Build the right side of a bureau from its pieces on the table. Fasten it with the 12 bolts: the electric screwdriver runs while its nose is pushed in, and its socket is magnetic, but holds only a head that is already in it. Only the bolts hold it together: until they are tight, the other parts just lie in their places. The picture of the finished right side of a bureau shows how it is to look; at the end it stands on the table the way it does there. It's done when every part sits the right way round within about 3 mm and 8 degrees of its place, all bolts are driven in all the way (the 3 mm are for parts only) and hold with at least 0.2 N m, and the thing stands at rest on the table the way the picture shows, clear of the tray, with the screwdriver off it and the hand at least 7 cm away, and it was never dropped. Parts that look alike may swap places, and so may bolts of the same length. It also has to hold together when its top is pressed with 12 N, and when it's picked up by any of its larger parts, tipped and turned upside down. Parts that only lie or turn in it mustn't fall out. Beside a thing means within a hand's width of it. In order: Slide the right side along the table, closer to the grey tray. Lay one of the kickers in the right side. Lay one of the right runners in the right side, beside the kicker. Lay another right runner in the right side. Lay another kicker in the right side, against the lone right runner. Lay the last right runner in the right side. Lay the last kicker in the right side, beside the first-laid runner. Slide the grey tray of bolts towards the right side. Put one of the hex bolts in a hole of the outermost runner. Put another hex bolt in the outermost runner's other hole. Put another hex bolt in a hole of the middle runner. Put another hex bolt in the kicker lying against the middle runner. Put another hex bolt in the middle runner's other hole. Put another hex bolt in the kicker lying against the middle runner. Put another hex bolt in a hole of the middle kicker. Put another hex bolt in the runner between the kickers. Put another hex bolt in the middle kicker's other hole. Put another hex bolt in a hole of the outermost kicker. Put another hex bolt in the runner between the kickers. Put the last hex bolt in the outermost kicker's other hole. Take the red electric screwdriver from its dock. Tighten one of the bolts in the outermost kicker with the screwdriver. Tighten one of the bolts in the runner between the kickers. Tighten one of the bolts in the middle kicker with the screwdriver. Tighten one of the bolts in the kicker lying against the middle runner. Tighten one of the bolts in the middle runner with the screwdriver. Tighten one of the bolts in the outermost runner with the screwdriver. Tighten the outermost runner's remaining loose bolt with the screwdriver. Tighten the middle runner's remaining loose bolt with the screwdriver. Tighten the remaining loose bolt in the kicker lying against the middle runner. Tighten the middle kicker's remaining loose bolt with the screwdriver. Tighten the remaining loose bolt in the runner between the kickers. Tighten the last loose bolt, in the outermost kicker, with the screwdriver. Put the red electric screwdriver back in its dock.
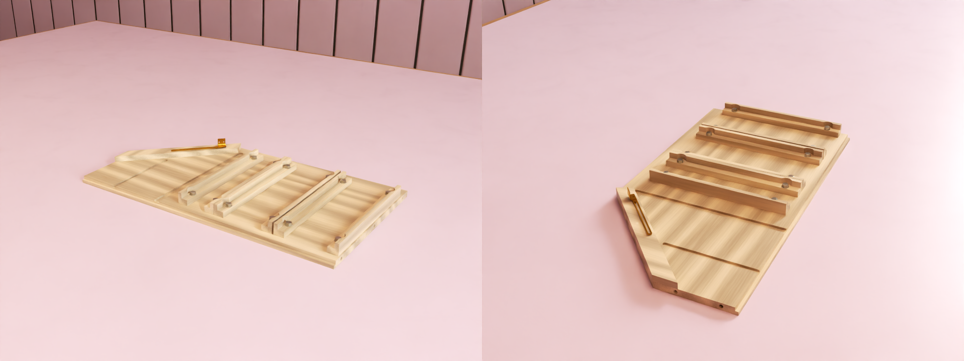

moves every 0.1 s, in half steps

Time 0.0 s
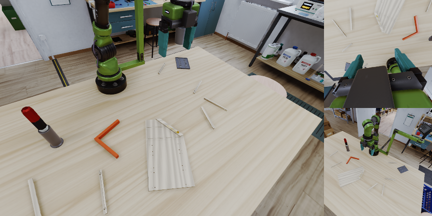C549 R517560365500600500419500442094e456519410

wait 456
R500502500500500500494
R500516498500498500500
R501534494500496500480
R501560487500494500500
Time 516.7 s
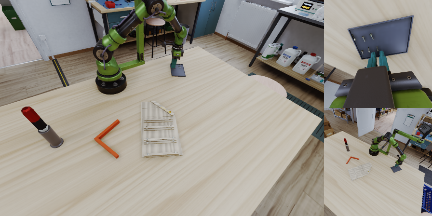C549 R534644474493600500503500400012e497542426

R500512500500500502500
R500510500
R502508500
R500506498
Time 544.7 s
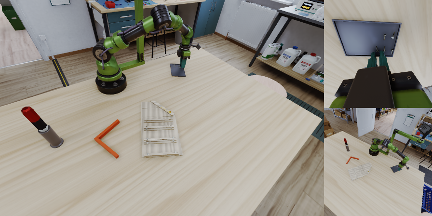C549 R551645477507600502475500597012e506553420

R500510500
R500508500
R500506500
R500504500
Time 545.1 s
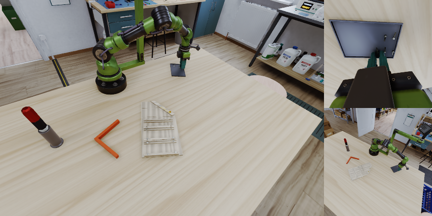C549 R551646477507600502475500597013e506554420

R500504500500500500488
hold
hold
hold
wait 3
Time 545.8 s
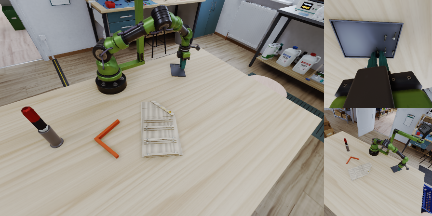C549 R551646477508600502475500597007e506554420

hold
hold
hold
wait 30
R499490502
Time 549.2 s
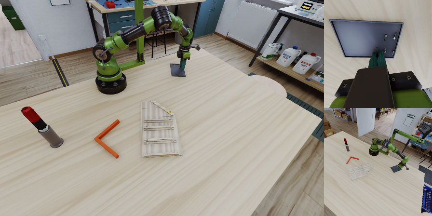C549 R551646477508600502475500597006e506554420

R498474500
R498460484501508496500
R497454462502520489500
R496456433500536484500e453444458
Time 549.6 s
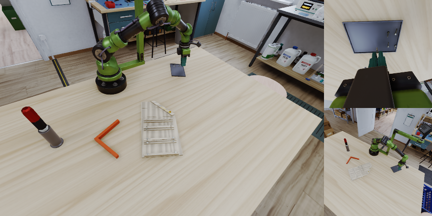C549 R551637472513599502485500599006e502547417

R496462413501548477500
R493468401498552474500
R490472396496554474500
R487478394494556475500
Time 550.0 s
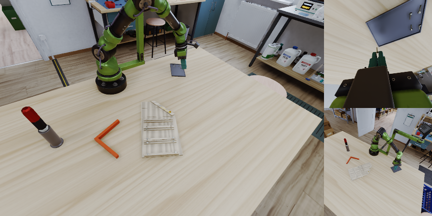C549 R549631450531595492524500597006e488534410

R484484391492554475500
R482486389489554478500
R478486390487554479500
R474486391485554479500
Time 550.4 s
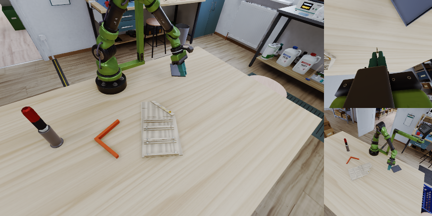C549 R544628426539587470561500580006e476525412

R472488392483552481500
R468490392480552484500
R464492393478554485500
R460494392478552487500e510506491
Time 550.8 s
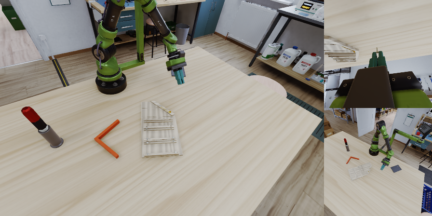C549 R537626403532576444587501550006e472524414

R456496393477552489500
R455498396475552491500
R451500397474554494500
R447500398472554496500
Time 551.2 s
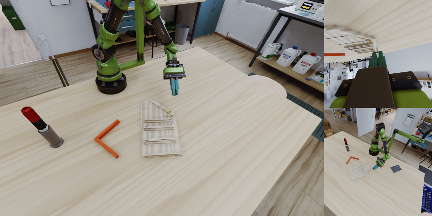C549 R527625380509562422599501512006e477526411

R443502400473554498500
R440504405472556503500
R439506408472558505500
R438510412473558508500
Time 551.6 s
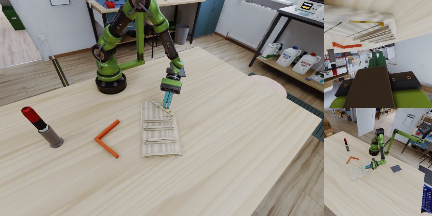C549 R516626361478547415597501475006e487534407

R436516414474558510500
R438522420475558514500
R442524428477554516500e551578455
R459524450482540512500
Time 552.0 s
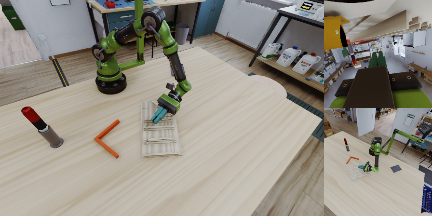C549 R501631342435526428575501433006e499549398

R477524473489522507500
R491518490496508501500
hold
hold
hold
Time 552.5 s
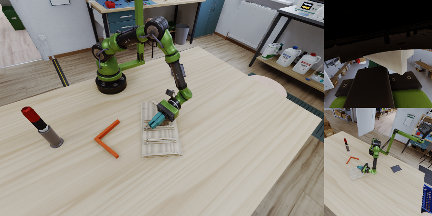C549 R499634340431523432570500429006e502555395

hold
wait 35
R497500503
R488502511
R480504519
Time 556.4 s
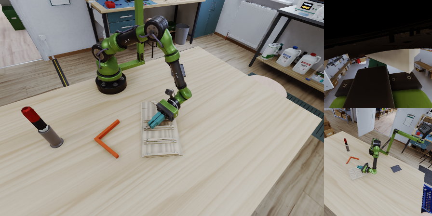C549 R498634341431523431570500429006e501554395

R477506524
R479506524
R485512516
R492514508
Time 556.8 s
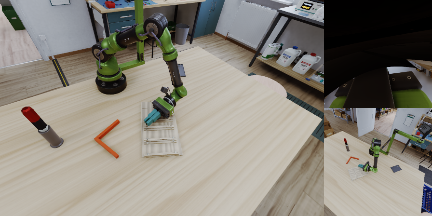C549 R494636346431523431571500429006e501553396

R497512503
R500508500
R500506500
R500506500
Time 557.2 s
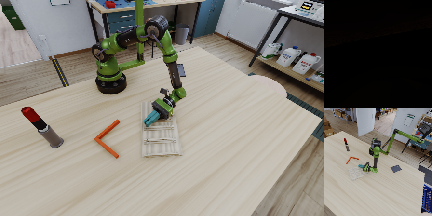C549 R494638346431523431570500429006e502555396

R500506500
R500506500
hold
hold
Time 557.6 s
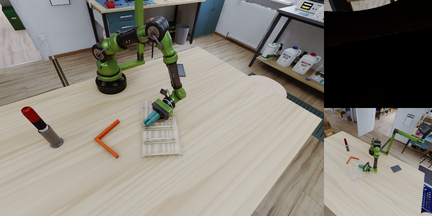C549 R494639346431523431570500429006e502556396

hold
hold
hold
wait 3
R500502500
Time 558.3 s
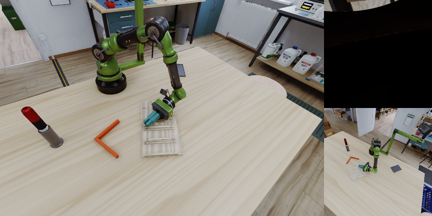C549 R494639346431523431570500429006e502555396

hold
hold
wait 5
R500500498500500500514
R500500498500500500505
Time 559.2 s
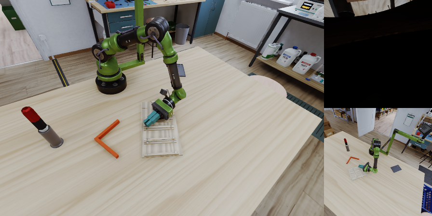C549 R494639346431523431570500429006e502556396

hold
hold
hold
hold
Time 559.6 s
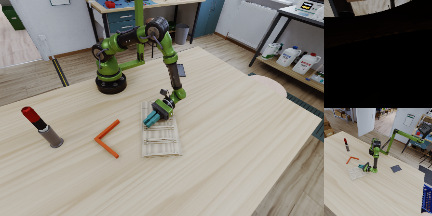C549 R494639346431523431570500429011e502556395

R500500502500500500506
R499494502
R499486502500500500511
R499484502
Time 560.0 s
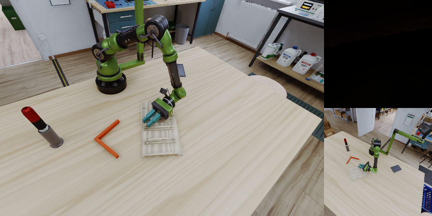C549 R494637346431523431570500429023e502554396

R497486503
R498490500
R500496500
hold
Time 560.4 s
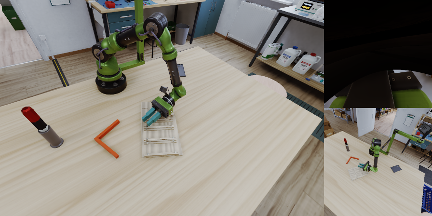C549 R493636347431523431570500429022e501553397

hold
hold
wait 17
R502498501
R509490510504494499500
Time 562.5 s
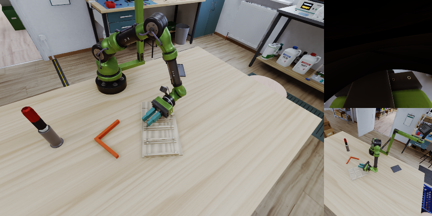C549 R493636347431523431570500429022e501553397

R520482524507484494500
R539476542514470490500e469448524
R555474559520458487500
R562476570523452486500
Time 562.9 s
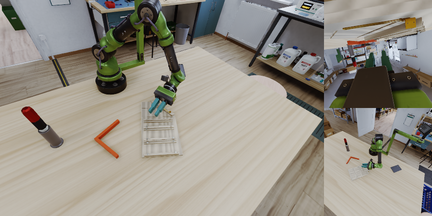C549 R503630357452536420586501449022e495543402

R563480575524452488500
R562484580524454490500
R559488585527454492500
R558492587525454494500
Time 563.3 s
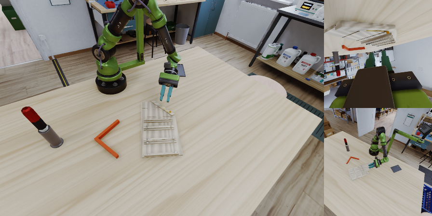C549 R516627375485554417599501483022e485532410

R558494587526454498500
R554496590527456500500
R551496593525456500500e471482507
R549498595525456502500
